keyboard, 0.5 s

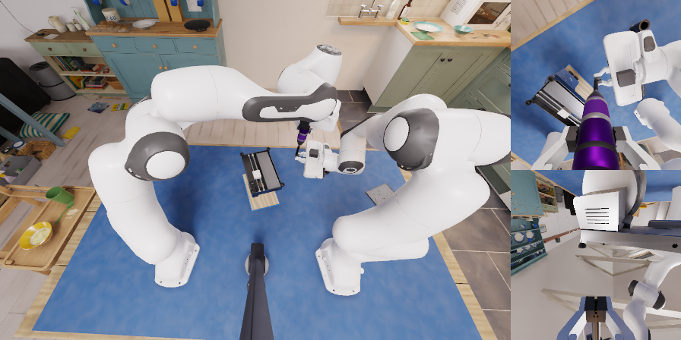R 202 679 528, -98 0 21, -21 0 -98, 3. L 194 501 529, 0 100 1, 89 1 -46, 37. Camera 901, 0 83 55, 100 0 0

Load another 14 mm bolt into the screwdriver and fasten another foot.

R> d6 s1 z19 L> a2 r5 w1 x37
